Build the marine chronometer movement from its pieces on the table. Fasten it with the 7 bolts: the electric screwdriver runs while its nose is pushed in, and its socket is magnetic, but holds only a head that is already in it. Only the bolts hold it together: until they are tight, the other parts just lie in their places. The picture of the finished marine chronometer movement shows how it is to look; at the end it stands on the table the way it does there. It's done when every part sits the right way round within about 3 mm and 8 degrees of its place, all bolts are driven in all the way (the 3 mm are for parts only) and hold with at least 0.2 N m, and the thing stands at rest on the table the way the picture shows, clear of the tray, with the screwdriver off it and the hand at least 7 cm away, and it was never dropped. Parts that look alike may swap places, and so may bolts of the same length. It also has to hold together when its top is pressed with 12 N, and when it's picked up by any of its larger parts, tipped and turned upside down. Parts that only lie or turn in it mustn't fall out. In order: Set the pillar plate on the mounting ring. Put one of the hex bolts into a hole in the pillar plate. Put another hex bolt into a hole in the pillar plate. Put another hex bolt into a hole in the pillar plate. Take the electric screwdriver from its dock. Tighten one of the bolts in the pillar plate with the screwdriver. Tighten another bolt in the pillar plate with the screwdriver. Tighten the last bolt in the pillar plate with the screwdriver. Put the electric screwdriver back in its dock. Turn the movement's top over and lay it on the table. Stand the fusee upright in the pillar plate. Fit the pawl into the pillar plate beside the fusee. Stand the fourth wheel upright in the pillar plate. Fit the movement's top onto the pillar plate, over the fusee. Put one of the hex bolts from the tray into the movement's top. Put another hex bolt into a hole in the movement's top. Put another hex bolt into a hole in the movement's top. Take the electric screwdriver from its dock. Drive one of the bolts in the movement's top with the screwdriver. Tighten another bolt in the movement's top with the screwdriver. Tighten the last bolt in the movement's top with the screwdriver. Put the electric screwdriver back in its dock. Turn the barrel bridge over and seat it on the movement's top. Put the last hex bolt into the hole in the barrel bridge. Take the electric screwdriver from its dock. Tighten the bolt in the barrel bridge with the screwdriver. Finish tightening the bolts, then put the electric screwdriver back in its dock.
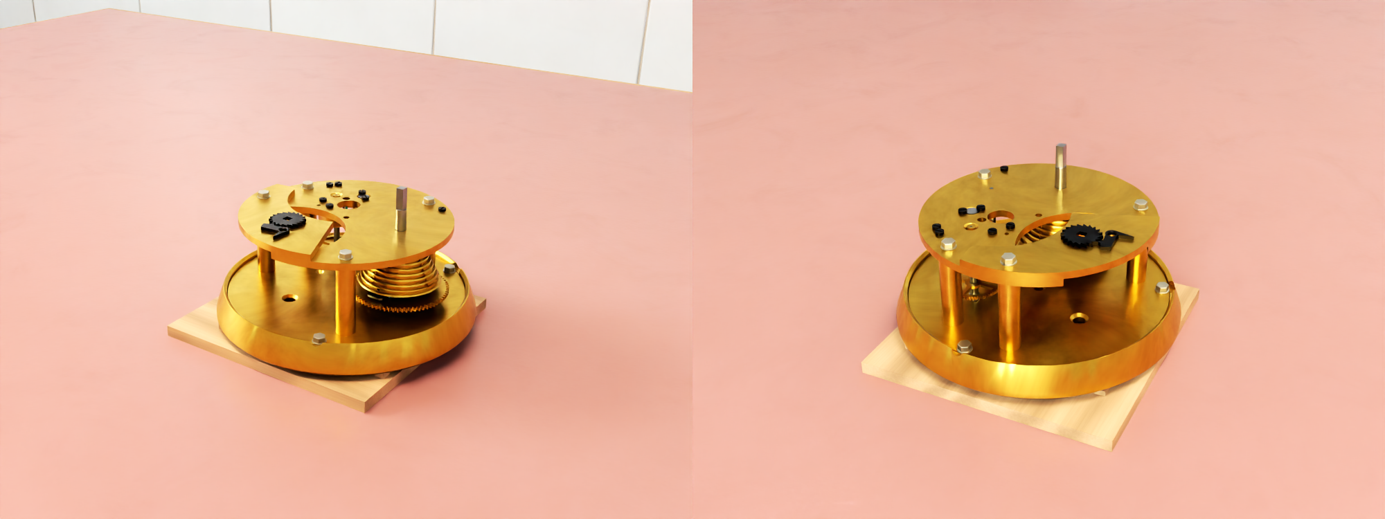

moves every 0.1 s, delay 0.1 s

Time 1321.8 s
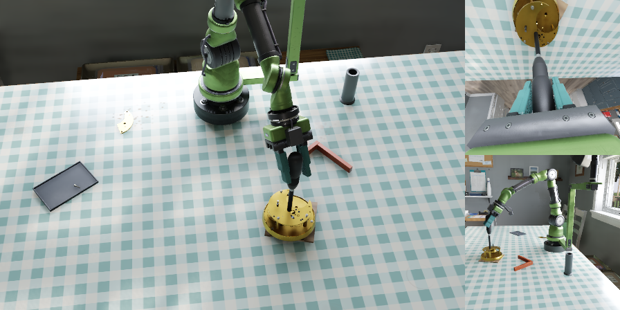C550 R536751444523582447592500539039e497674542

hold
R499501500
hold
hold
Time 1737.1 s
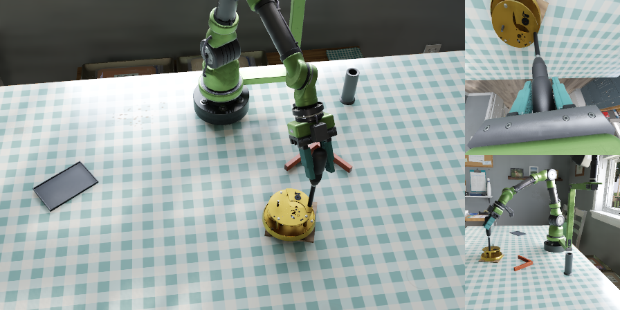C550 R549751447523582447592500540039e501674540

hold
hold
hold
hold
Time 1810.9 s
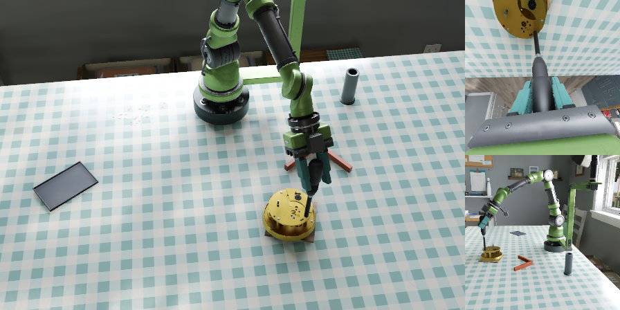C550 R547751439523582447592500539039e502676535

R500504501
R500505501
R500506500
R501505500
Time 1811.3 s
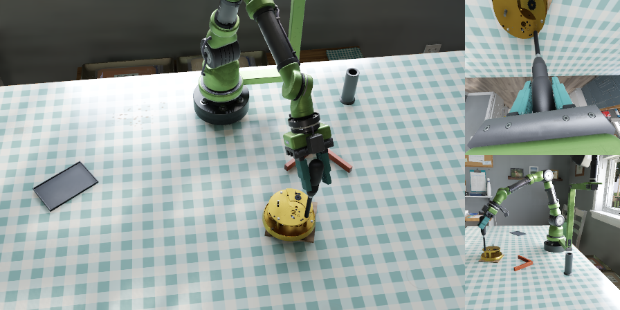C550 R547752439523582447592500540039e502676535

R501505500
hold
hold
hold
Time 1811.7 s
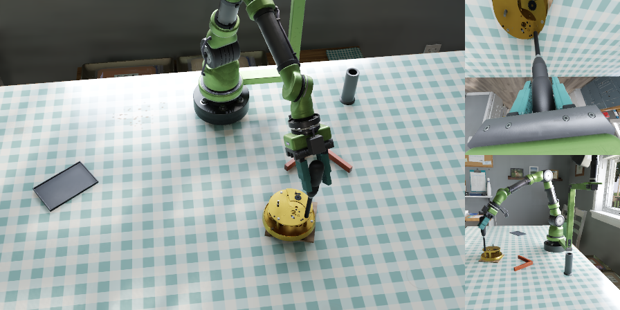C550 R547752439523582447592500540039e502676534

hold
hold
hold
hold
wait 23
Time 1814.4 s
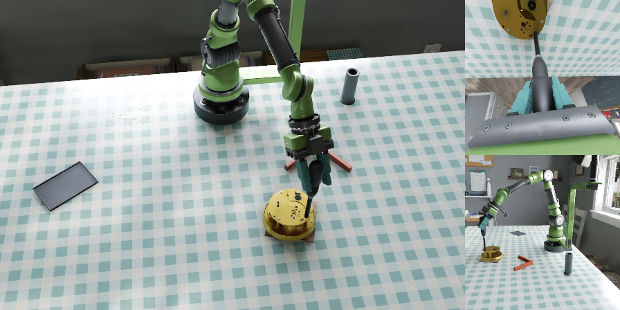C550 R547752439522582447592500540039e502676534

R500503501
R500501501
R501497501
R501492500
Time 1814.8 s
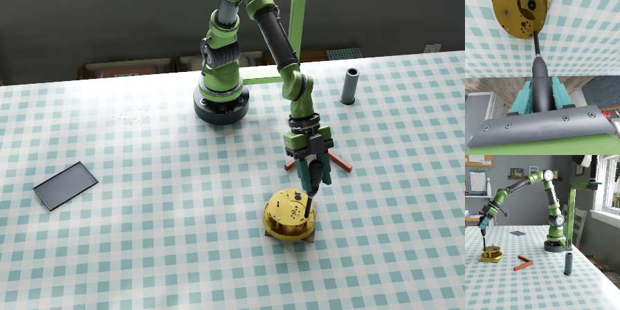C550 R547751439523582447592500539039e502676535

R501488502
R502487507
R503492512
R505497517
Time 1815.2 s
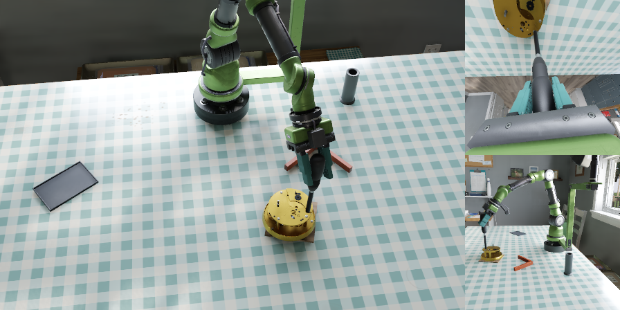C550 R548747442523582447592500539039e501675538

R505502516
R504505510
R502506504
R501505502
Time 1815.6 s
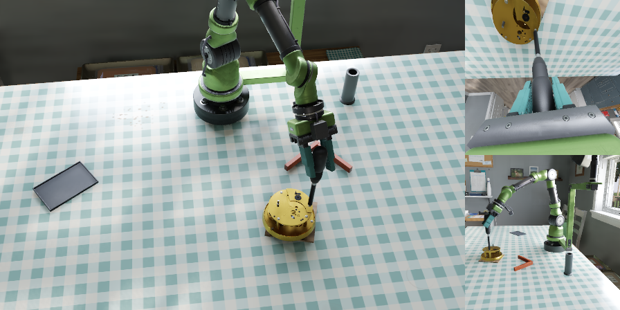C550 R549749447523582447592500539039e500674540

R501504500
R500502500
R499503501
R499504501
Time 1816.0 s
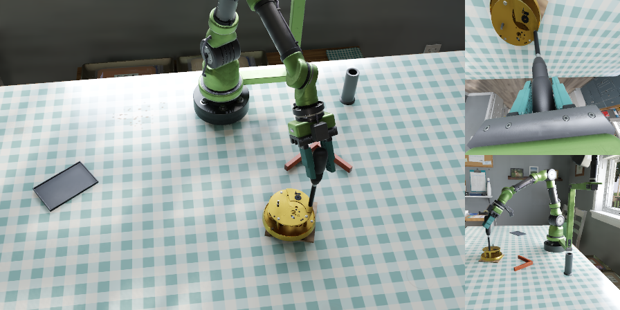C550 R550750447523581447592500540039e500674540

R500505500
R500506500
R500506500
R499506501
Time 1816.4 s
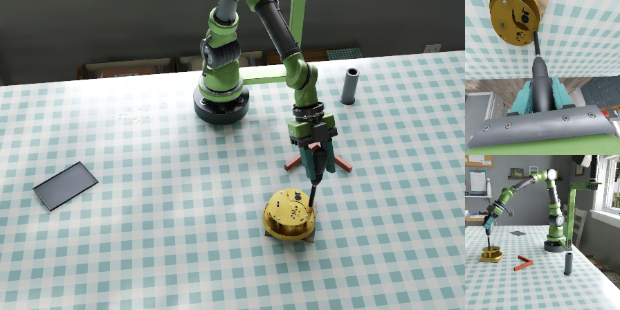C550 R549751446523581446592500539039e500674540

R500506501
hold
hold
hold
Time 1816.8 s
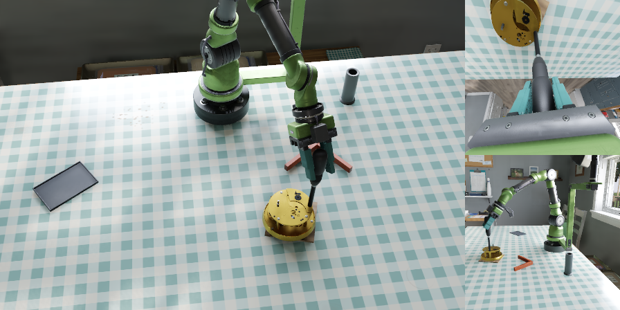C550 R549751447523582447591501540039e500674539

hold
hold
hold
hold
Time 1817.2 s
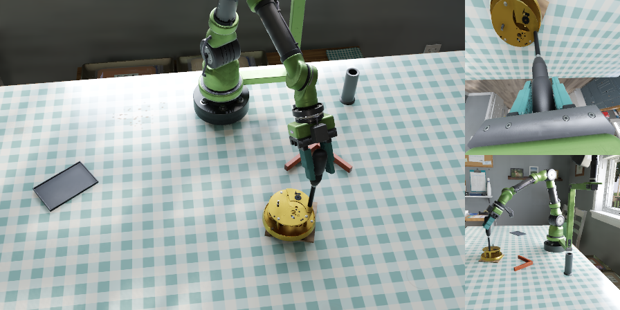C550 R549751447522582447592500540039e501674539

hold
hold
hold
hold
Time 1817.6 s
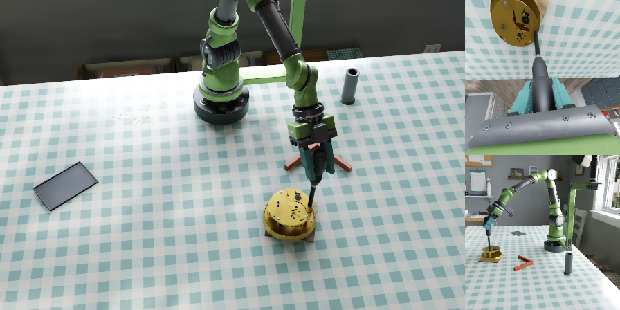C550 R549751447522582447592500540039e501674539

hold
hold
hold
hold
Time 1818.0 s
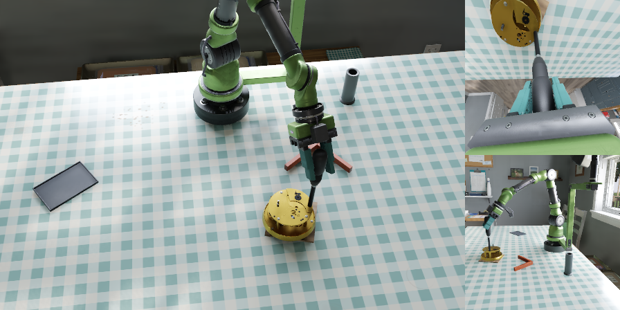C550 R549751447522582447592500540039e501674539

hold
hold
hold
hold
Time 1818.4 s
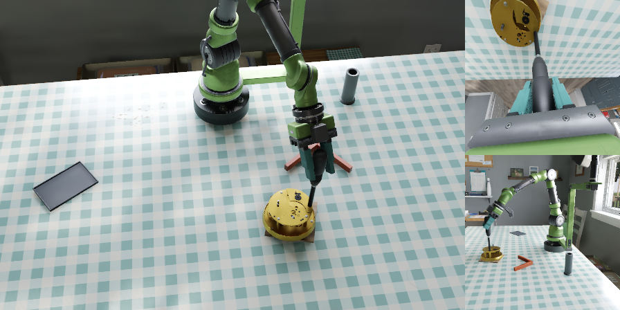C550 R549751447522582447592500540039e501674539

hold
hold
hold
hold
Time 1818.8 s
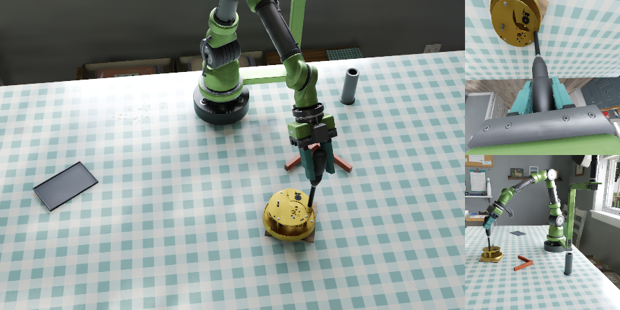C550 R549751447522582447592500540039e501674539

hold
hold
hold
hold
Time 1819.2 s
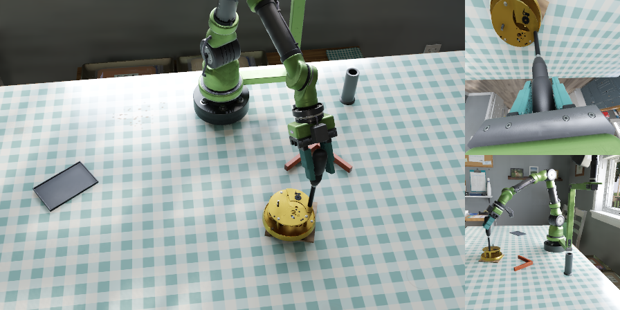C550 R549751447522582447592500540039e501674539

hold
hold
hold
hold
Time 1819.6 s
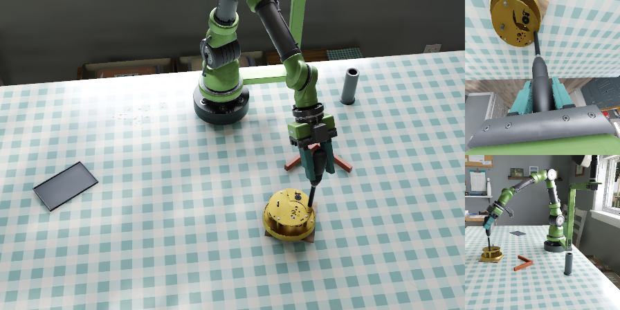C550 R549751447522582447592500540039e501674539

hold
R500503501
R500500501
R500497500
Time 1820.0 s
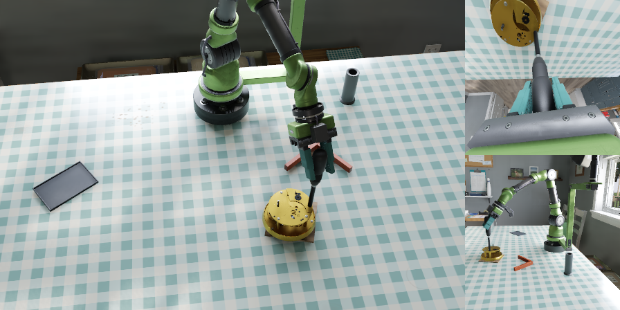C550 R549751447523581447592500539039e500674540

R500493499
R499489497
R496489491
R494494486
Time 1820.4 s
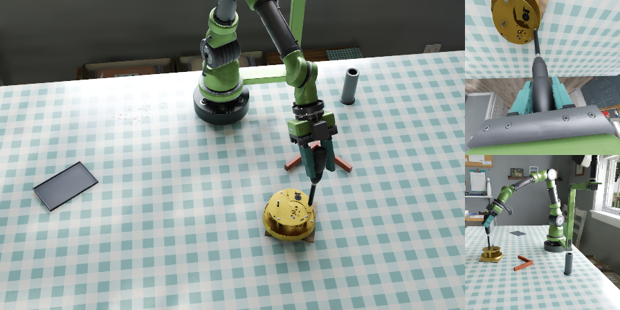C550 R549748446523582447592500539039e500674540

R494500484
R496504487
R498506492
R500507497e505502497
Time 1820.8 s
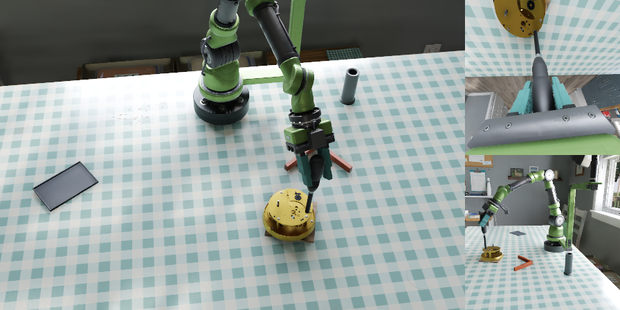C550 R547749440523582447592500539039e501675536

R500506499
R500504500
R499503500
R500503500
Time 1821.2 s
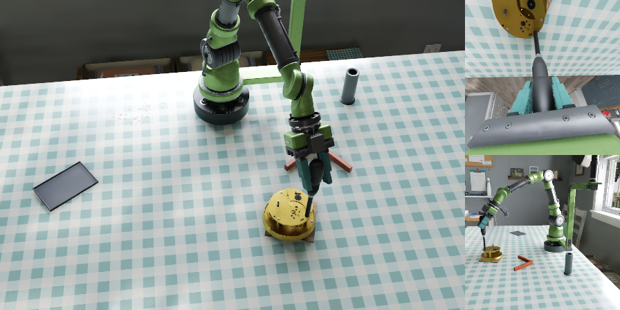C550 R547751439523582447592500539039e502676535

R500505500
R500506500
R500506500
R499507500
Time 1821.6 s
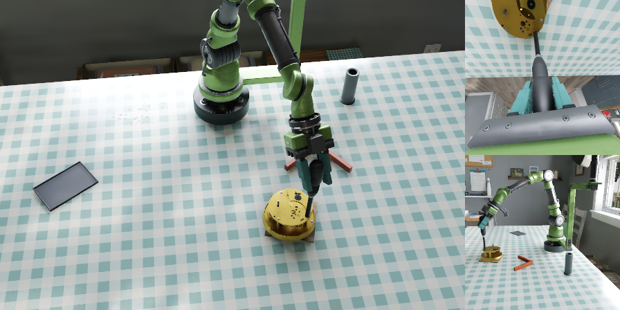C550 R547751439523581446592500540039e503676535

hold
hold
R501505501
hold
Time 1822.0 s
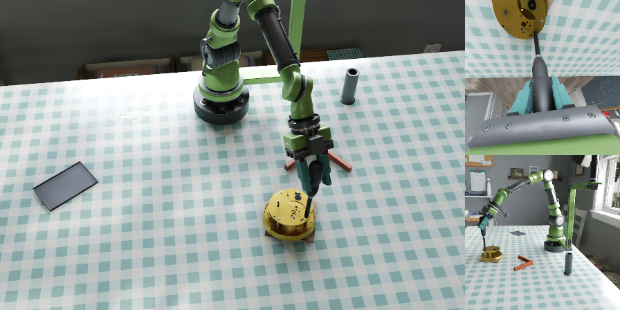C550 R547752439523582447592500540039e503676535

hold
hold
hold
hold
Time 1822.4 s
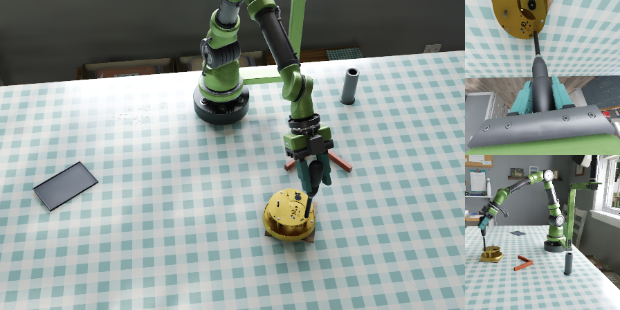C550 R547752439523582447592500540039e503676535

hold
hold
hold
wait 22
R500502500
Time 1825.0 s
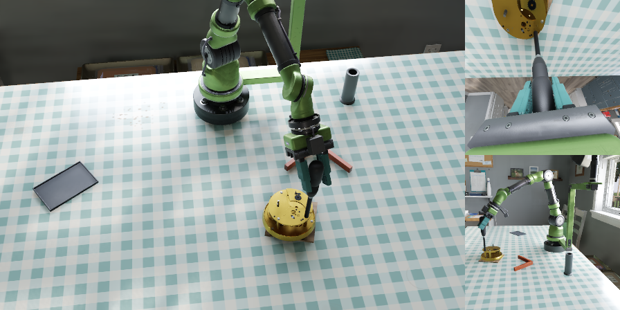C550 R547752439523582447592500539039e503676535

R500499500
R500494500
R501490501
R502486505
